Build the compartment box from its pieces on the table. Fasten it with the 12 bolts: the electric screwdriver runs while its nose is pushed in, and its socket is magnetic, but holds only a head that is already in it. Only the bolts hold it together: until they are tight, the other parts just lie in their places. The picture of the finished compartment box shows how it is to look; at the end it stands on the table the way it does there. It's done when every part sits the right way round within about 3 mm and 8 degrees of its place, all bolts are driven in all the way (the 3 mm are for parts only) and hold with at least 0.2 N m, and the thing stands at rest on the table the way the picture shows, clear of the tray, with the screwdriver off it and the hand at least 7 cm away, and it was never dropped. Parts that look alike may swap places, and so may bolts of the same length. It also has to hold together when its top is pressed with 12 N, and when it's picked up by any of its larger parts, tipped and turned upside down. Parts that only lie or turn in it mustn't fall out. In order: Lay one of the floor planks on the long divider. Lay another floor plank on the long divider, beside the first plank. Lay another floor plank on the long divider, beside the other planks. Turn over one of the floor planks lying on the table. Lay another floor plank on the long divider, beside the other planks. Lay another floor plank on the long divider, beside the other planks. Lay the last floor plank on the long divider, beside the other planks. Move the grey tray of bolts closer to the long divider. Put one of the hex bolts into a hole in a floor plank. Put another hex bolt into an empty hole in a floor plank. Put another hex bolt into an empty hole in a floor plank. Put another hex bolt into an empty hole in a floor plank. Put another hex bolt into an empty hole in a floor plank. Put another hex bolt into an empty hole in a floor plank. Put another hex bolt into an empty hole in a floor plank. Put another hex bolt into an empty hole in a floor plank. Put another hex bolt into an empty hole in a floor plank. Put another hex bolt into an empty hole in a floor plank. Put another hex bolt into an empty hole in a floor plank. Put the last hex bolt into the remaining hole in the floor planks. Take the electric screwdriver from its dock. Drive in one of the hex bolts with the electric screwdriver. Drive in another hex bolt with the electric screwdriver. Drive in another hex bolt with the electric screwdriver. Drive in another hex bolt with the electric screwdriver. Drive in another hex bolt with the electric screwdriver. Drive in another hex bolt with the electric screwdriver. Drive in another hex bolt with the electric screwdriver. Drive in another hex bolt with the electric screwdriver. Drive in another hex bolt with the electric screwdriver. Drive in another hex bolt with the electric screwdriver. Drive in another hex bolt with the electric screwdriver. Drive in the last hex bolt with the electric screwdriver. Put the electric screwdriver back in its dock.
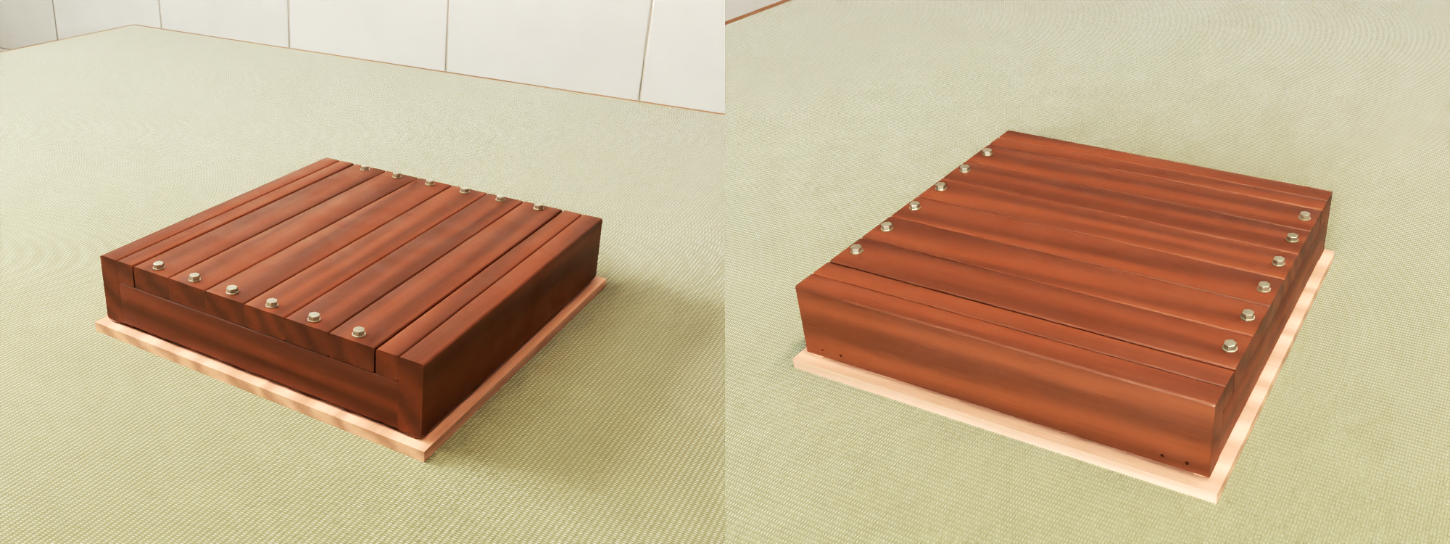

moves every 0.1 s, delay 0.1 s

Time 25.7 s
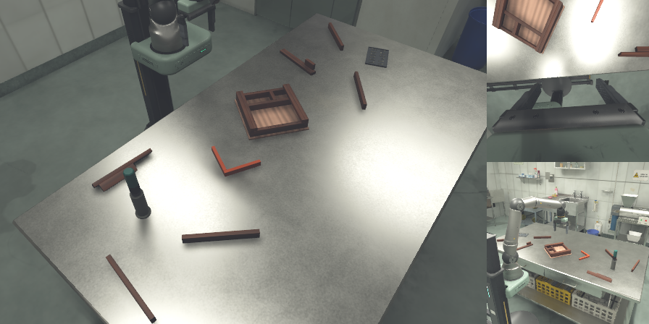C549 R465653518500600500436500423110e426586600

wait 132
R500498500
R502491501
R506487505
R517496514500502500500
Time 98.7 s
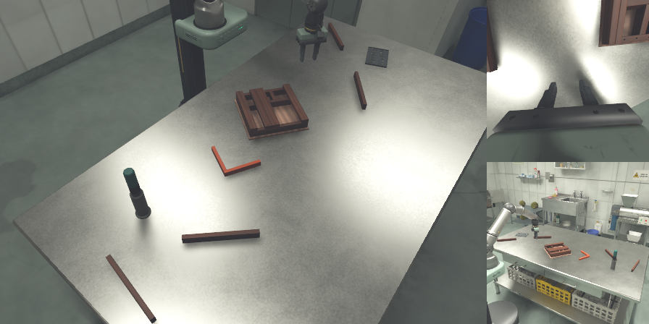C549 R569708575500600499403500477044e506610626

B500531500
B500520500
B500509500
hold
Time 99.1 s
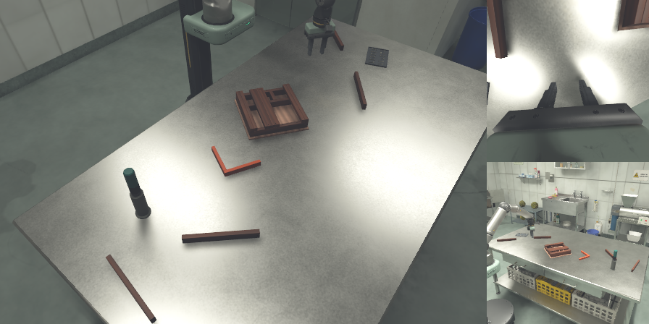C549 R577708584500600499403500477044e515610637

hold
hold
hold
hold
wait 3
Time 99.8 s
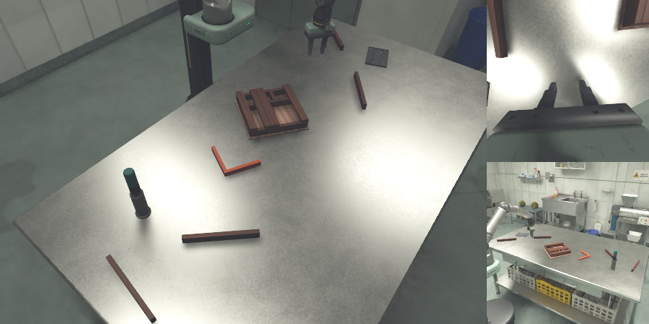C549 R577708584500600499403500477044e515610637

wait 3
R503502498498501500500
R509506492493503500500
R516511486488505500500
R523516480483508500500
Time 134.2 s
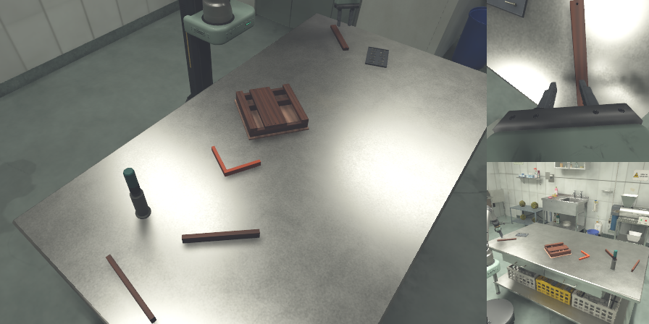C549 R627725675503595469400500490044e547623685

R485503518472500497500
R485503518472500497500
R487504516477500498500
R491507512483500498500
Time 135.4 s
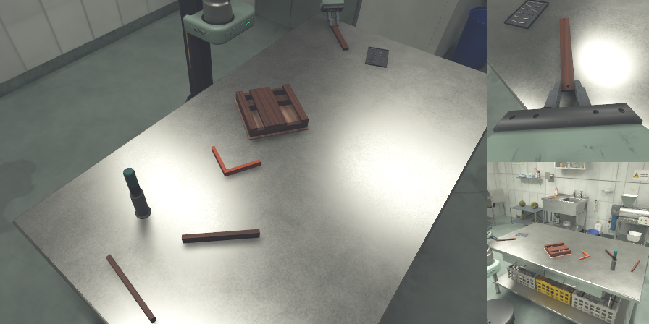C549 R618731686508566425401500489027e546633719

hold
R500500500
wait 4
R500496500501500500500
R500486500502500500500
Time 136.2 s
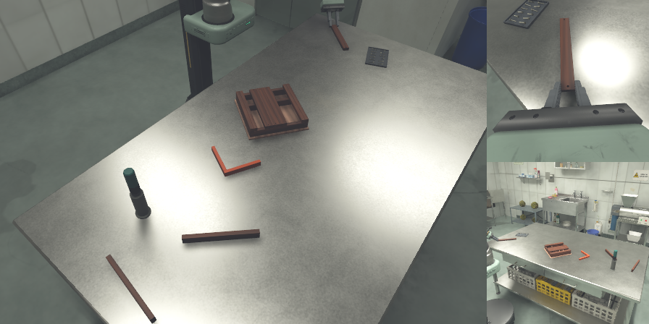C549 R618731686509566426401500489027e546632719

R500475499507500501500
R500466499516500502500
R500460499523500503500
R500456500527500503500
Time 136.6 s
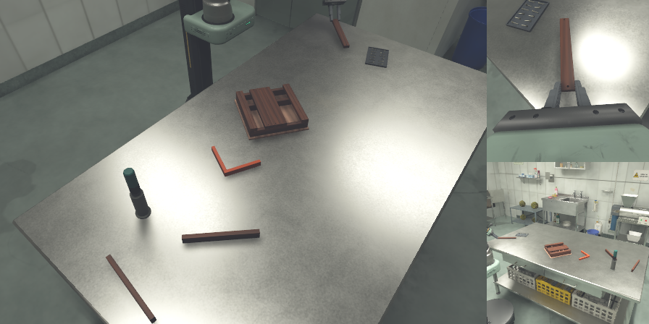C549 R618721686508575435401500489027e542623712

R500455500528500503500
R500455499529500504500
R501458500529500504500
R501461499529500503500
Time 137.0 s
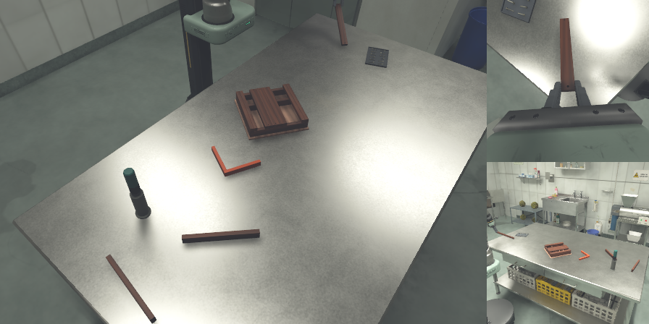C549 R618702685503596471401500489027e534609692

R501465499529500503500
R501469499529500504500
R501475499530500504500
R500480499530500503500
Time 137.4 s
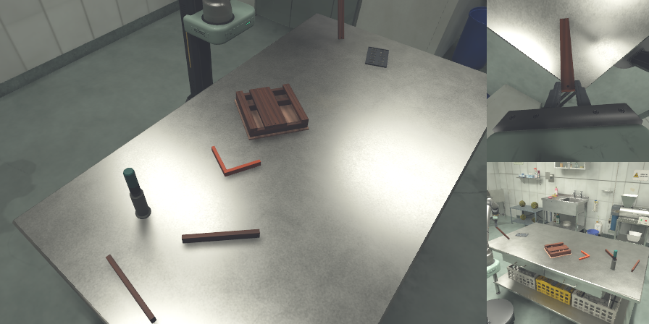C549 R618687685498599514401500489027e532606675

R500485498529500503500
R500491499529500504500
R501497499530500504500
R500502499530500503500
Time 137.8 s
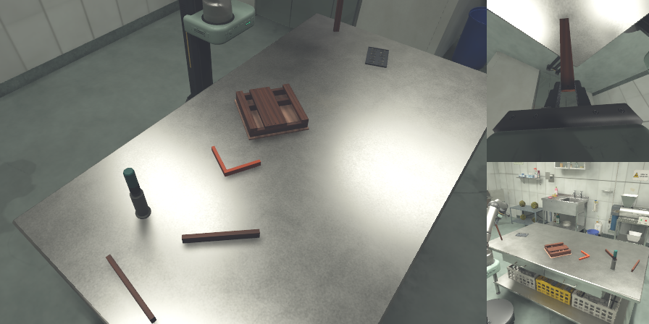C549 R618680684494584555401500489027e534612661

R500507495527500503500
R502510487522500503500e510533468
R503513478515500502500
R504514468504500500500
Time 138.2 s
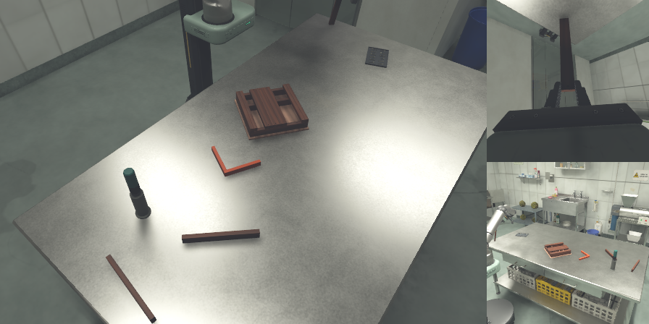C549 R619683680490553584401499489027e539628644

R505514462496500500500
R505515460493500500500
R505515459492500499500
R505517460490500498500
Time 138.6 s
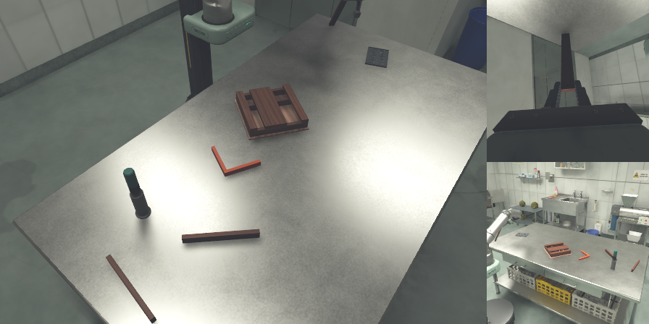C549 R621689664490555583401499489027e542636639

R504521462486500498500
R504528464479500498500
R504533467474500497500
R504536472473500497500
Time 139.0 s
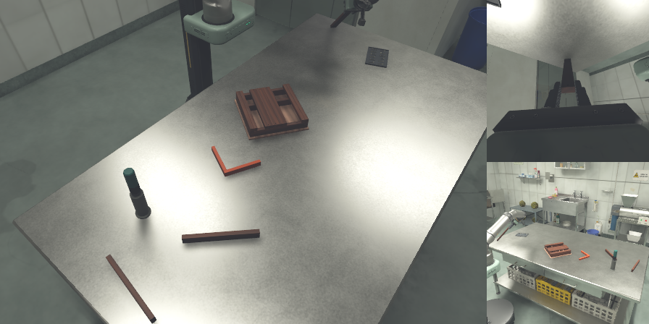C549 R622697649492571570401499489027e544640639

R502536476475500497500
R502534481477500498500
R501532486479500498500
R501529490482500498500
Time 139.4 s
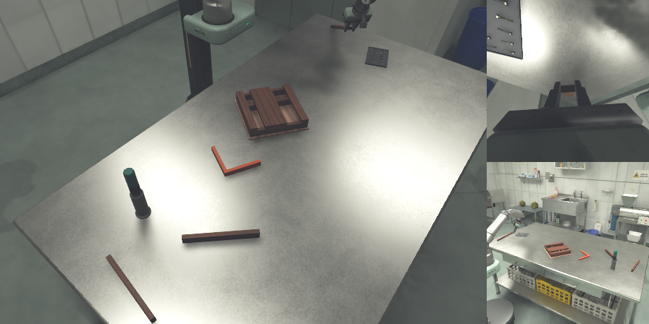C549 R623713638495591541401499489027e545635644

R500526493484500498500
R501522496487500498500
R501519498489500498500
R500519498489500499500
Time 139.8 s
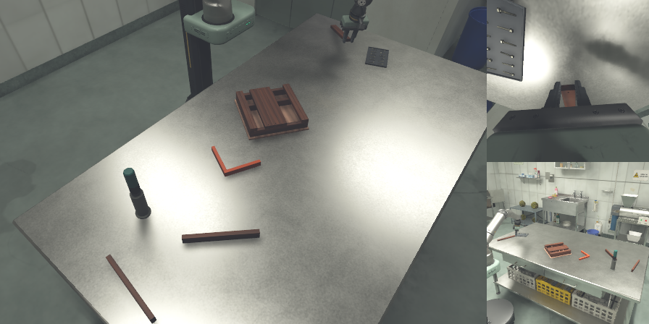C549 R624724634498598519401500489027e546632650

R500518499489500499500
R500518499489500499500
R500515499491500499500
R501508499
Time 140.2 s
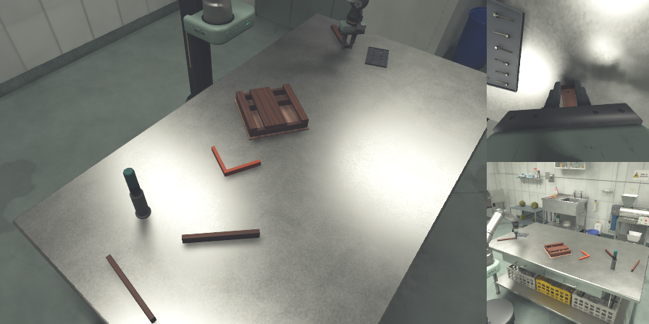C549 R624732633499600503401500489027e548632656

hold
hold
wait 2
R500500500500500500520
hold
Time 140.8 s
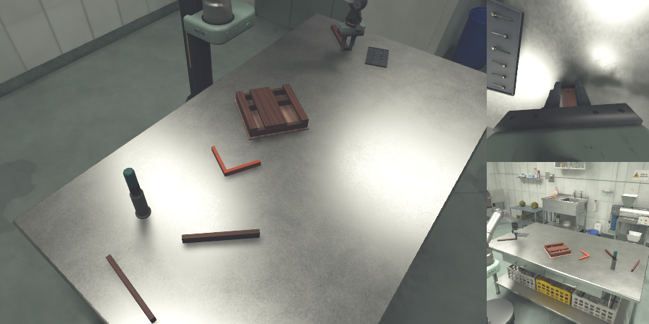C549 R624734633500600500401500489027e548632658

hold
hold
R500499500
R500491503
R501481507
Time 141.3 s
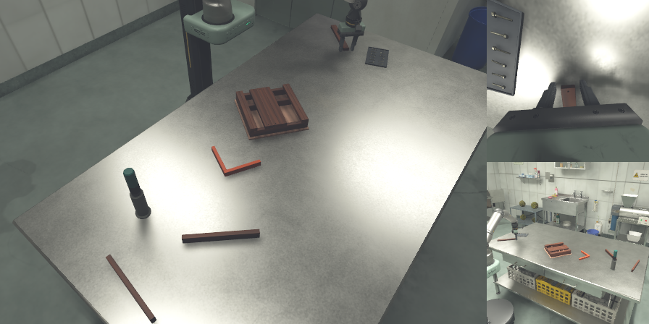C549 R624733633500600500401500489047e548631658

R505478520
R509480535
R512483545
R512485547
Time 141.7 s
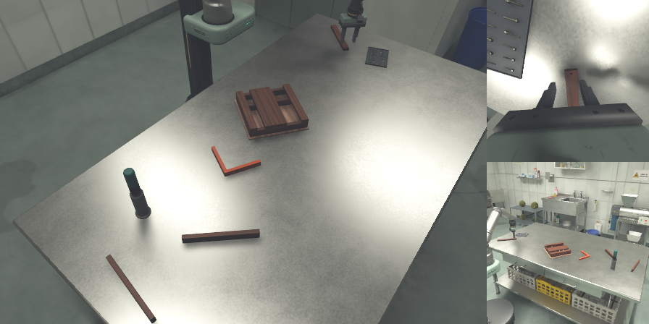C549 R626725642500600500401500489047e547627663

R512487547
R512487546
R510489537
R507492527
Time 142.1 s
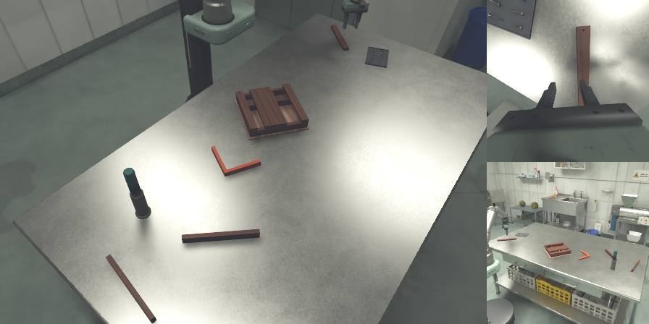C549 R632718665500600499401500489047e549626675

R503496514
hold
hold
hold
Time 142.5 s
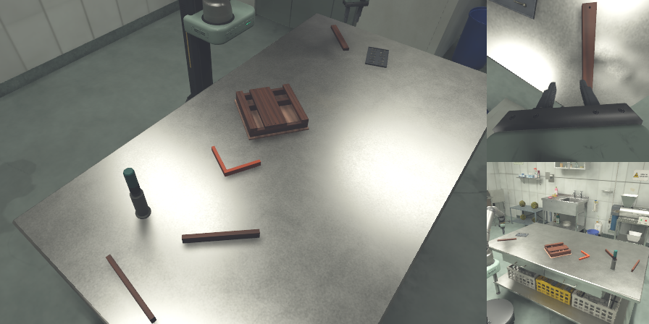C549 R633716670500600499401500489047e549626677

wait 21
R497502499
R489508495
R480514491499500500494
R474518488
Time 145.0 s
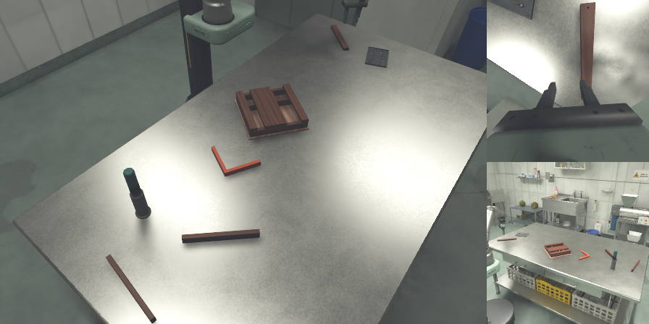C549 R630719668500600499401500489047e547623676

R475519488
R483518491
R492517496
R497516499
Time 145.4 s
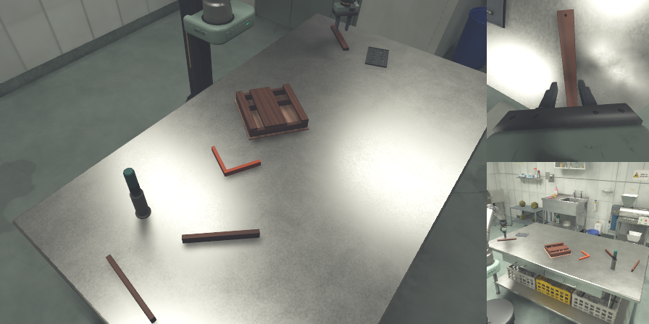C549 R622726664500600499401500489041e545621675

R499513499
R500507500
R500502500
R500500500500501500460
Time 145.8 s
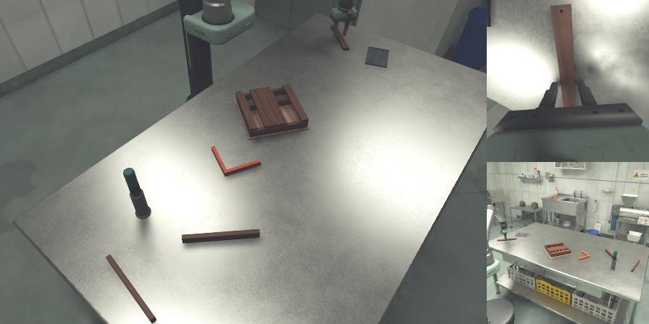C549 R621732664500600499401500489041e546623674

hold
hold
hold
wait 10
R499498500e498499495
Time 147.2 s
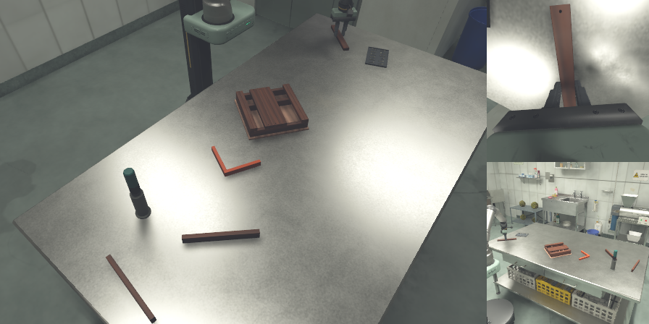C549 R621732664500600499401500490027e546623674

R498489498
R496480493
R489479482501499500500
R481484468
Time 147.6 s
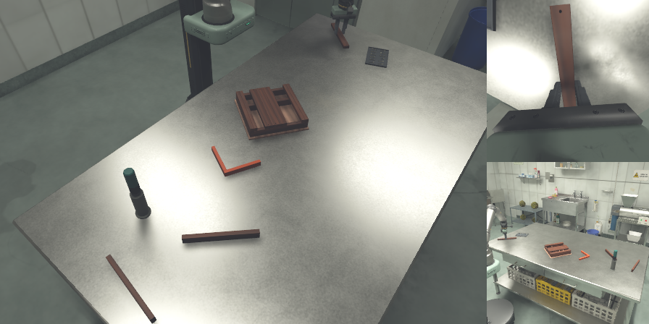C549 R619726662500600499401500489027e542618671

R476489458500499500500
R474493456500498500500
R474495454
R474495454500499500500
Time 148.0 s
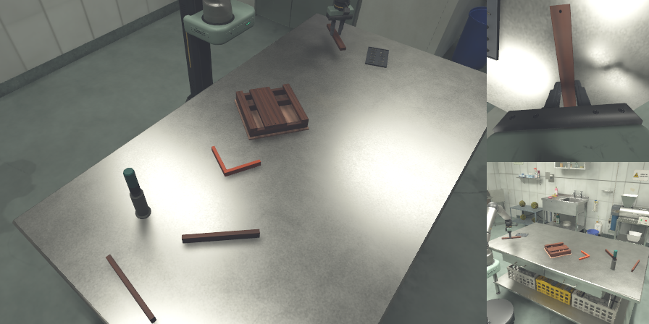C549 R610722646500600499401500488027e536614665

R473496454
R473496454499499501500
R473496454
R473496454500499500500
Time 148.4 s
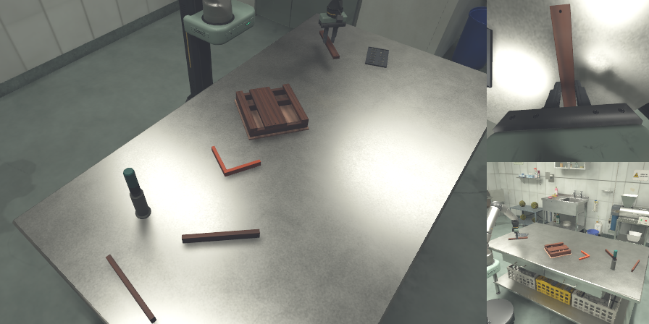C549 R597720623500600499401500486027e528610654

R473495453500498500500
R473495454
R473495454500499500500
R473495453500499500500
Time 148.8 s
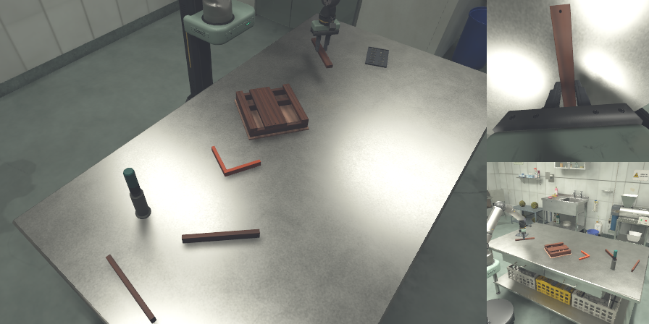C549 R586718605500600499401500484027e523610647

R473496453500499500500
R474497454500499500500
R474496454499499500500
R473495454499499500500
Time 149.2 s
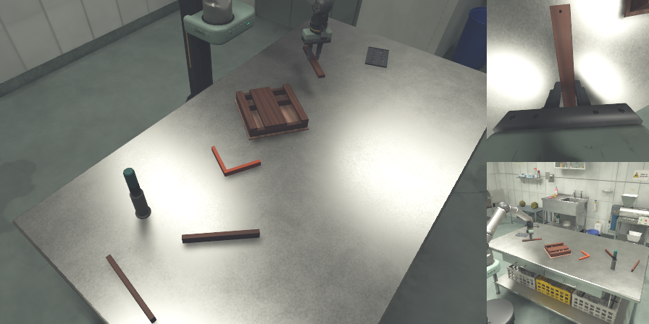C549 R573716582500600500402500482027e517612636

R473494454500498500500
R473495454
R473496455500499500500
R473495455
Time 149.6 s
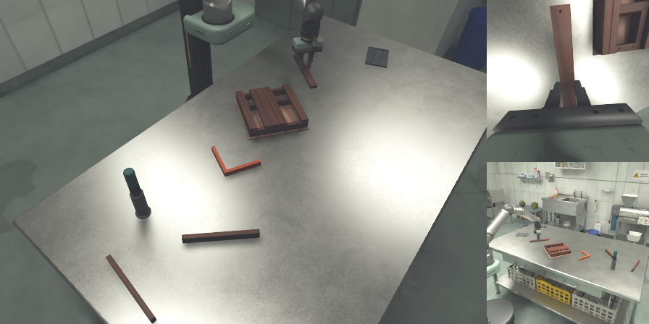C549 R562714564500600500402500480027e513615628

R473496454499499500500
R473496454
R473496454500499500500
R473497455500498500500
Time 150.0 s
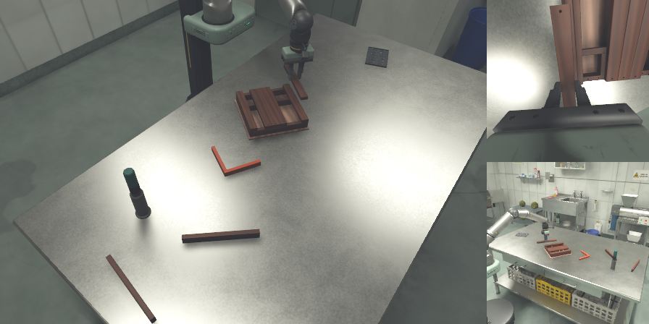C549 R550712544500600499402500479027e508623618

R475500458
R479504464
R487511477
R494516490
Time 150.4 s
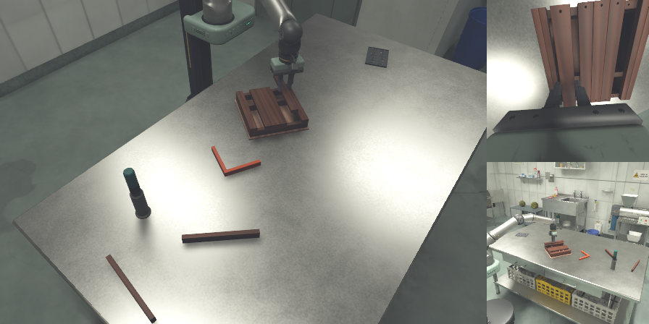C549 R539712525500600500403500477027e504636607

R499511498
hold
hold
R501500500500499500500
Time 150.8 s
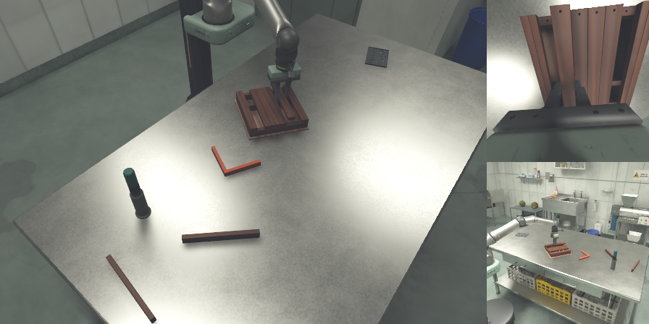C549 R538716523500600499403500477027e503639605

hold
hold
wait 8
R500504500
R499508500
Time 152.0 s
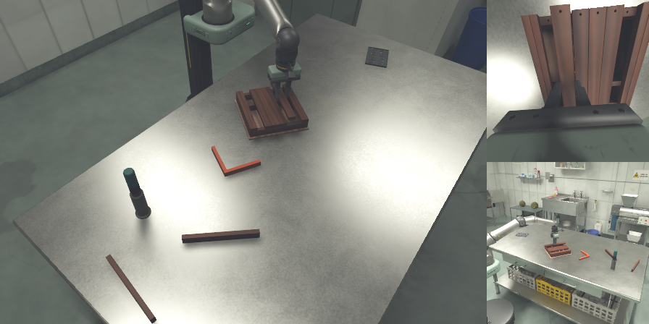C549 R538716523500600499403500476027e503639605

R499509500
R499507500
R498505500
R498504499
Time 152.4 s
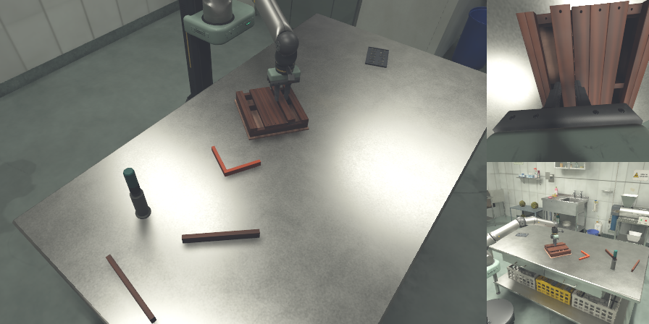C549 R537720523500600500403500476027e503640604

R499503499
R500503500
hold
hold
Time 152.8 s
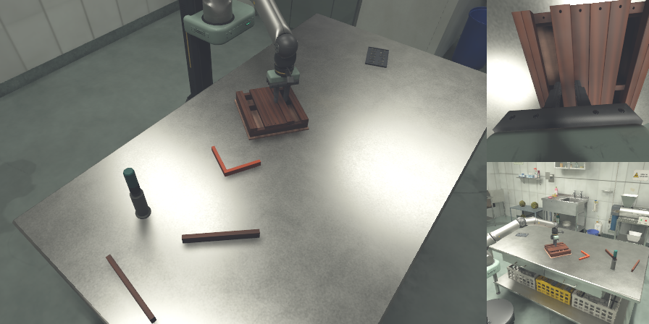C549 R537721523500600499403500476027e503641604

hold
hold
hold
R500500500500500500515
R500500500500500500505
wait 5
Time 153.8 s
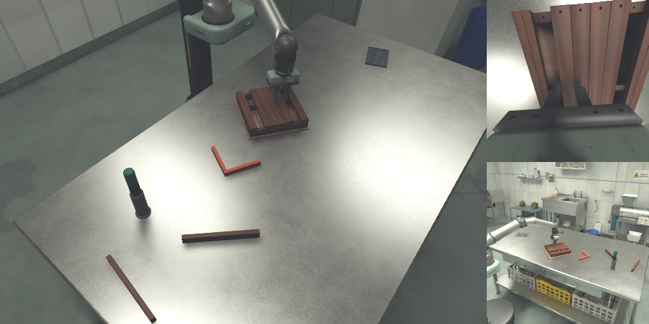C549 R537721523500600499403500476032e503641604

hold
R500496500
R500488500
R500480500500500500508
R500475500
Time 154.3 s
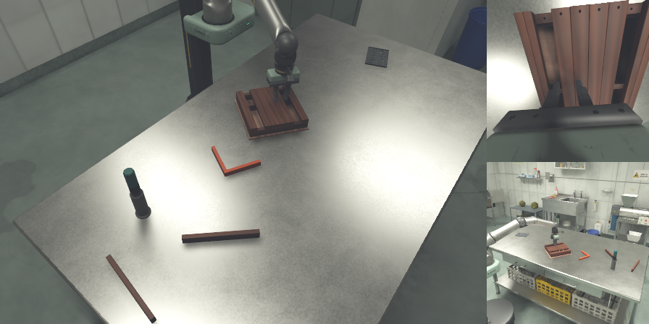C549 R537718523500600499403500476032e503639605

R500475500500500500505
R500480500
R500488500
hold
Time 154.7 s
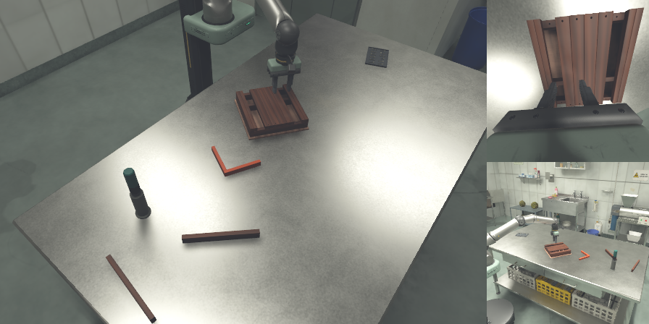C549 R537709523500600499403500476044e503637606

hold
hold
hold
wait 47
R501496500
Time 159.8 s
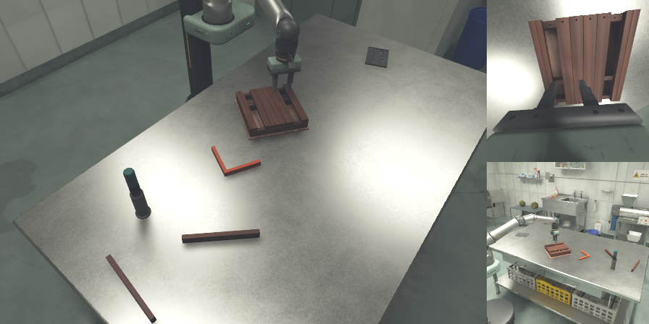C549 R537708523500600499403500476044e503637606

R503488500499501500500
R511486499495501499504
R525491498488502498500
R537498497483503498506
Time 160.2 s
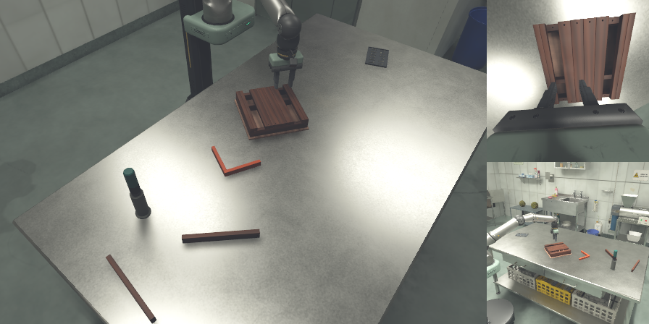C549 R540703522501600494403499478048e505632609

R544503496480503498500
R547506496478504498505
R548507497477504497500e528492524
R548507497477503496505
